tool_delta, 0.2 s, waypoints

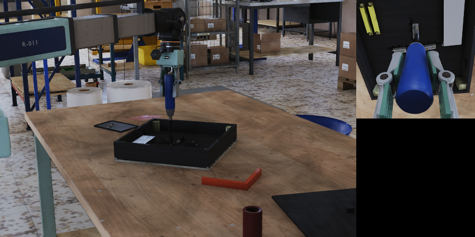R -37 380 1828, -5 99 -11, -91 0 42, 31. Base. Camera 583, -1 25 97, 100 2 0

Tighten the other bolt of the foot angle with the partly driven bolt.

R501500496500500500490
